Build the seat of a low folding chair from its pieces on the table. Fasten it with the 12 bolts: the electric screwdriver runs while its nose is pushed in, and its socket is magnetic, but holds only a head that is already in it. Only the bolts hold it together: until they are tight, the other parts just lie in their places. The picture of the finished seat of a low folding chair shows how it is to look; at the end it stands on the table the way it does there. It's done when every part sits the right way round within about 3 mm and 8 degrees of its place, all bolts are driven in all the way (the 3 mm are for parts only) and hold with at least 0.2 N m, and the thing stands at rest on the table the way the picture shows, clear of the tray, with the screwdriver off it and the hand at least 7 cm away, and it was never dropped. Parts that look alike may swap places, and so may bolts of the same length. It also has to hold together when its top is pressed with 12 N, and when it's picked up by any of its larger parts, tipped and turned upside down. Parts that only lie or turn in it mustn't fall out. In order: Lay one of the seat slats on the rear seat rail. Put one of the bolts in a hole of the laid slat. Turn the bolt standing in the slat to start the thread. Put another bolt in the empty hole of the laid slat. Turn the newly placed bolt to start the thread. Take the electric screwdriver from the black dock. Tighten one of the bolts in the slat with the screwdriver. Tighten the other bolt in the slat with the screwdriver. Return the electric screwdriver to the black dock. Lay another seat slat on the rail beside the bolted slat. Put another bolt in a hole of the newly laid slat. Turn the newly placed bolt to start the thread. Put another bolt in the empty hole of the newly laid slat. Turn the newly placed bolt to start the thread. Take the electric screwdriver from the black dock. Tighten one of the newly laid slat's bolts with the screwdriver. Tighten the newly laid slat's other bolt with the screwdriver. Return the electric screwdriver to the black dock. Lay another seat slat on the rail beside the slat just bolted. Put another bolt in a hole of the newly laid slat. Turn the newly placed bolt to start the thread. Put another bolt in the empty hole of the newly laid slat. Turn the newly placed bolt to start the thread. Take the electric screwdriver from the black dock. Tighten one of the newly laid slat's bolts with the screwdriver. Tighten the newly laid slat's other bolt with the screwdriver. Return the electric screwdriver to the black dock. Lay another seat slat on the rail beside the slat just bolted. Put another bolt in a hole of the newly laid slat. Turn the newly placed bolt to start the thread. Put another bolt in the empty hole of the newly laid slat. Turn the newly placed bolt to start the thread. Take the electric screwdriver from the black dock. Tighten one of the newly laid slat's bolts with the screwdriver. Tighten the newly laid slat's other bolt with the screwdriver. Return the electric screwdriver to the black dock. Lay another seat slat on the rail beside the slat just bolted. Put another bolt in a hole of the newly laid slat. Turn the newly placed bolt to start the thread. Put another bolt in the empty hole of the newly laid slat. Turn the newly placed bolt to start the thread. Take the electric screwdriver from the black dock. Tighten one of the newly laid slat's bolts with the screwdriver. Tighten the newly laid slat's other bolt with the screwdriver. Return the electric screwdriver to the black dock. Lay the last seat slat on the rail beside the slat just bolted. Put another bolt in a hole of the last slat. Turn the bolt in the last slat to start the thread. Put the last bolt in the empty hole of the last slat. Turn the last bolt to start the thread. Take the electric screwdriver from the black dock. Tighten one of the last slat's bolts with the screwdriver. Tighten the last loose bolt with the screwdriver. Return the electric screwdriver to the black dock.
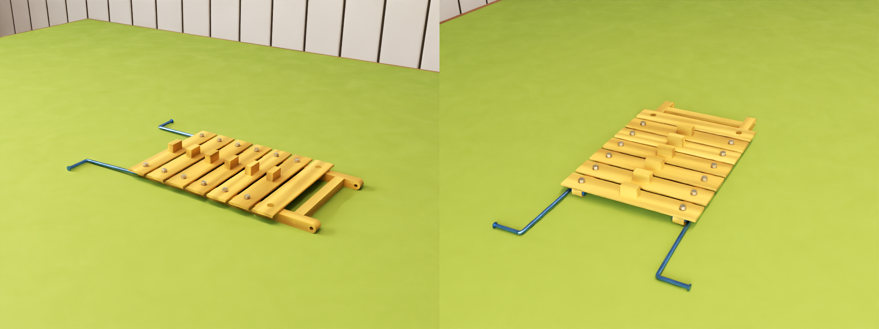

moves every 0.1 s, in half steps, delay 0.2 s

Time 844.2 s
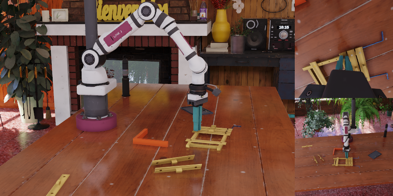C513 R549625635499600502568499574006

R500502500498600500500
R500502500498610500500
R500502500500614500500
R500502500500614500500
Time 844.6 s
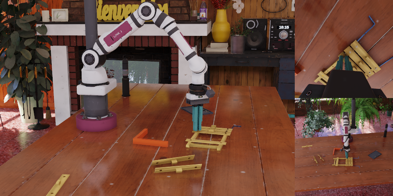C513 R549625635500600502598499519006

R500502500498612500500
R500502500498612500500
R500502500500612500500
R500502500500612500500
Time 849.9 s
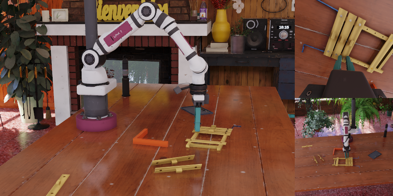C513 R547625635501600500519499402014

R500500500500462500500
R500500500500490500497
hold
hold
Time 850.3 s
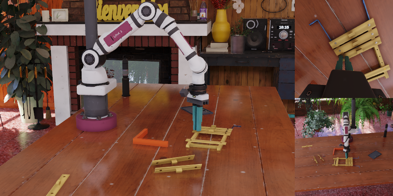C513 R547625634501600500562499422007

hold
R500500500500530500500
R500502500500574500500
R500502500500602500500
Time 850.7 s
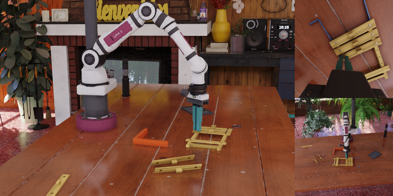C513 R547625634501600500561499420006

R500502500500610500500
R500502500500610500500
R500502500500610500500
R500502500500610500500
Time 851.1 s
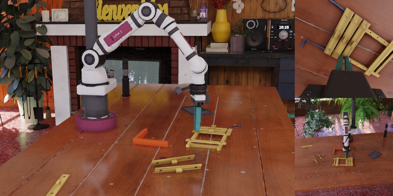C513 R546625635501600499502499400006

R500502500500612500500
R500502500500612500500
R500502500500610500500
R500502500500610500500
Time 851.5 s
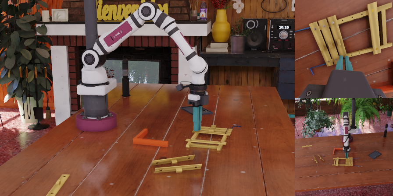C513 R546625636500600498421499439006

R500502500500612500500
R500502500500612500500
R500502500500610500500
R500502500498610500500
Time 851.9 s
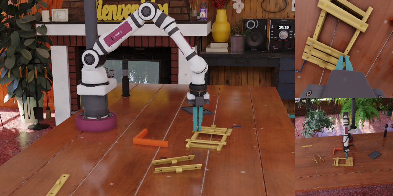C513 R547625637498600499401498516006

R500502500498612500500
R500502500500612498500
R500502500500610498500
R500502500500610500500
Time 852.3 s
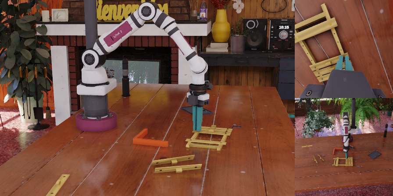C513 R548625637497600500445499583006

R500502500500612500510
R500502500498584500500
R500500500498538500500
hold
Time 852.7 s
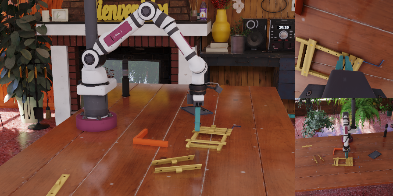C513 R549625636498600502513499599006

R500500500500500500500
hold
hold
hold
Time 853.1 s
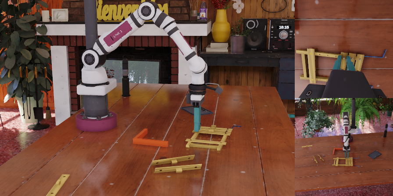C513 R549625636498600501529499596016

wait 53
R500498500
R500494500
R500490500
R500486500
R504480511500494500500
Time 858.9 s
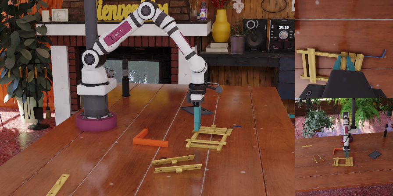C513 R549624636498600501529499596016

R509476526500488500500
R513474547500476498500
R516472564500464498539
R515470580498452498500
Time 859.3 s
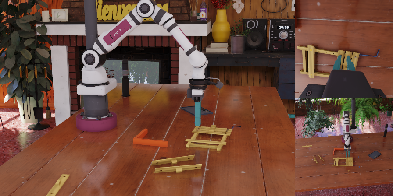C513 R551619642499600501520500598016

R514472594498444498500
R514474605501436496500
R511474608501432496500
R507474607500428498500
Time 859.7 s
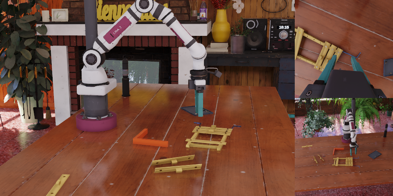C513 R553613661501600499480501598055

R505472609498426498500
R500472612499424496500
R494472611501422496500
R491474608501420496500
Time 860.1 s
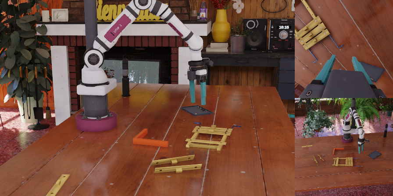C513 R554607685504600498432505574055

R489476606499418494500
R485474607499418494500
R477472608499418496500
R473472607497418495500
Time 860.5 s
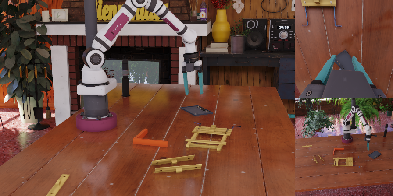C513 R551602708509600500403509523055

R473472607497416493500
R467474604497416493500
R463476605497416493500
R454478601498416491500
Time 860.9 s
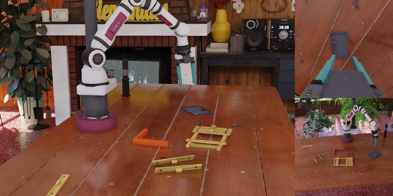C513 R544596729513599503408513462055

R446478597500416492500
R443478595498416491500
R443478595498418491500
R443478595498420491500
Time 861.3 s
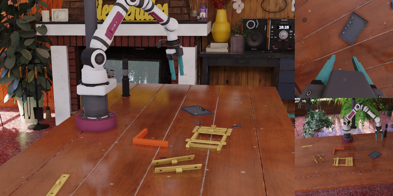C513 R532591750516598509448516416055

R439476594498420491500
R435474591498420489500
R430474586500422490500
R426476583500424490500
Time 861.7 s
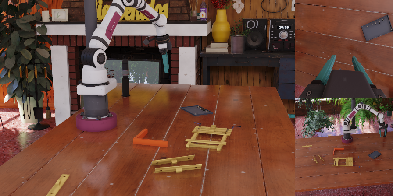C513 R521587766517598515497515401055

R423474583500424490500
R419472580500428488500
R413470577500430488500
R412470572500434488500
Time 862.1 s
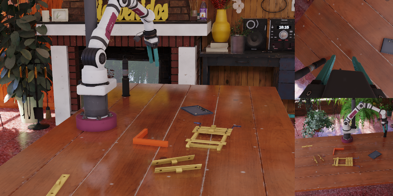C513 R504580785514596523557511418055

R411472568502436490500
R410476564502440490500
R411478560502444490500
R419480551502452492500
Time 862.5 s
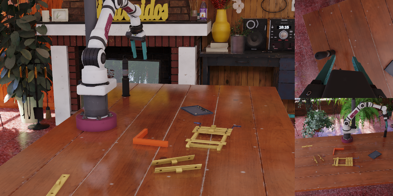C513 R486574800511595528588504453055

R430484543503462495500
R451494531503474496500
R469502520502484498500
R486508511
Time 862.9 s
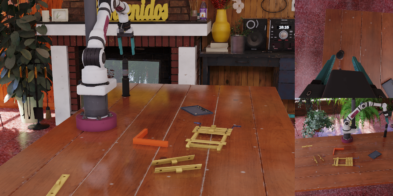C513 R471571809507595531598499480055

R497512505
R502510502500500500500
R502506500
hold
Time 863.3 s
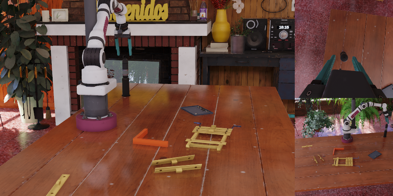C513 R470573810507594532598499483055

hold
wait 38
R500506500
R502514500
R500530500
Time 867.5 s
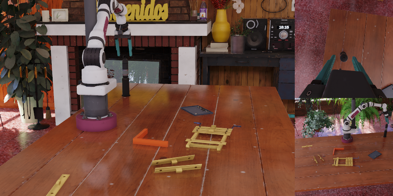C513 R470574810507594532598499483055

R498548500
R498562500
R500568498
R502562498
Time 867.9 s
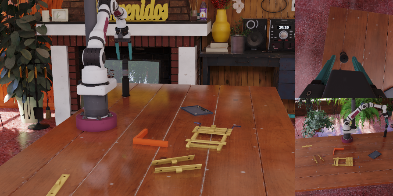C513 R470580810507595532598499483055

R504550501
R502532502
R500518502
hold
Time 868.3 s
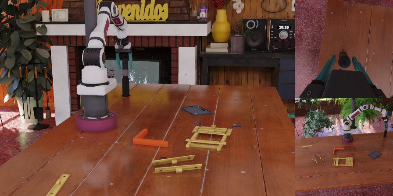C513 R470593810507594532598499483055

R500502500
R500500500500500500460
R500500500500500500460
R500500500500500500460
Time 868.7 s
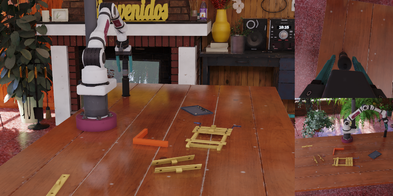C513 R470595810507594532598499483055

R500500500500500500460
R500500500500500500462
hold
hold
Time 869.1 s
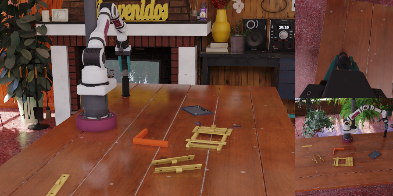C513 R470595810507594532598499483033

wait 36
R500492500
R500482500
R500462498
R500442498
R500428500502500498500
R500420502
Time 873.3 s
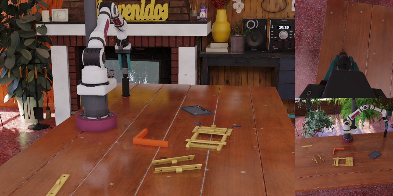C513 R470590810507594532598499483033

R502420502
R504424499
R516438493500502500500
R531454488500504500500
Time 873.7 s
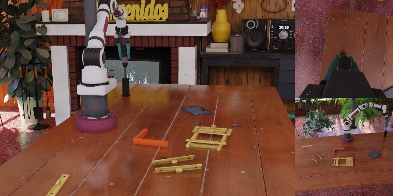C513 R470574810507594533599498483033

R551476481500506500500
R566494474500508500500
R576504468500512500500
R578506465500512498500
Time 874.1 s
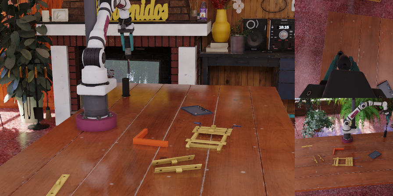C513 R478566807508594533598499480033

R577508460498512498500
R578506456498514500500
R577506452498516500500
R575504450500516498500
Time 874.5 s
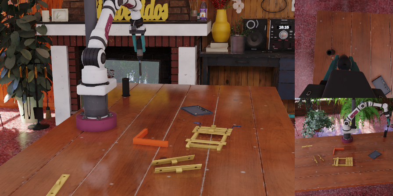C513 R495568799511594532596499471033

R573504449500516498500
R573504449498518500500
R570502446498518500500
R565504441500518500500
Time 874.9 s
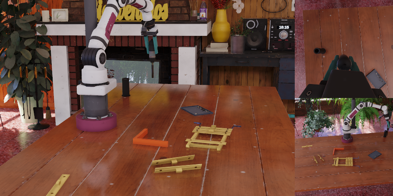C513 R511569788515594531592499460033

R563506437500520500500
R562508435498522500500
R560508434498522500500
R558506434498520498500
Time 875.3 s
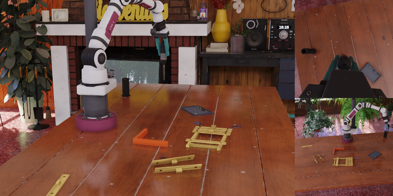C513 R525570775518594528585499447033

R556506434498522498500
R554508433498522500500
R551508428500522500500
R548506424500524500500
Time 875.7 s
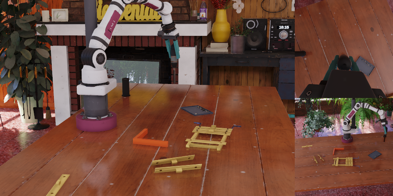C513 R536572763523594525577499436033

R546504421498524500500
R544506421498524500500
R540506422498526500500
R536506421498526500500
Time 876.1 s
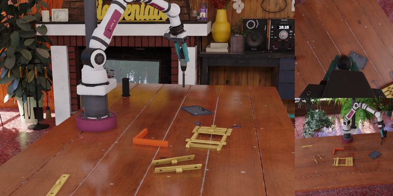C513 R546574747526594521565499424033

R532508419498524500500
R528508418500524500500
R526508418500526500500
R525510417498526500500
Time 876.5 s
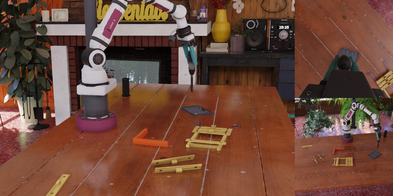C513 R554576728530594515548499412033

R523510417498524500500
R519508416498524500500
R515506413498526500500
R513504415498526500500
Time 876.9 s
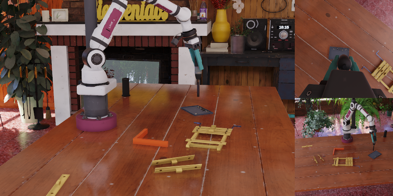C513 R559578712532594510534499406033

R511504414498524500500
R508506418498524500500
R502508417500524500500
R499510414500524500500
